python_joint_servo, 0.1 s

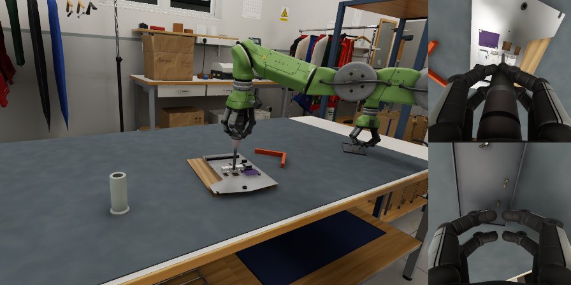R joints 5 -7 84 10 37 -109 161, 520 -226 33, -5 5 -100, -66 -75 0, 6, tips 18 -11 131, 18 11 130, -18 11 130, -18 -11 131. L joints 31 24 54 27 52 -129 -72, 566 466 154, 8 -5 -100, -2 100 -5, 0, tips 22 4 141, 18 -10 143, -18 -9 143, -18 17 145. Torso joints 686. Base. Camera -129 990 404, 81 -50 -31, -51 -86 6
right.servo_j([0.090, -0.125, 1.460, 0.168, 0.654, -1.899, 2.814])
right.gripper.move(0.006)
right.move_thumb(0.018, -0.011, 0.131)
right.move_index(0.018, 0.011, 0.130)
right.move_middle(-0.018, 0.011, 0.130)
right.move_ring(-0.018, -0.011, 0.131)
left.servo_j([0.546, 0.416, 0.947, 0.478, 0.902, -2.257, -1.264])
left.gripper.move(0.000)
left.move_thumb(0.022, 0.004, 0.141)
left.move_index(0.018, -0.010, 0.143)
left.move_middle(-0.018, -0.009, 0.143)
left.move_ring(-0.018, 0.017, 0.145)
torso.move(0.686)
base.move(0.000, 0.000, 0.000)

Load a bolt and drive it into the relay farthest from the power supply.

right.servo_j([0.089, -0.123, 1.460, 0.167, 0.654, -1.900, 2.815])
right.move_thumb(0.018, -0.010, 0.131)
left.servo_j([0.546, 0.414, 0.938, 0.480, 0.896, -2.248, -1.269])
left.move_thumb(0.018, -0.003, 0.137)
left.move_index(0.018, 0.012, 0.131)
left.move_middle(-0.018, 0.012, 0.131)
left.move_ring(-0.018, -0.011, 0.131)
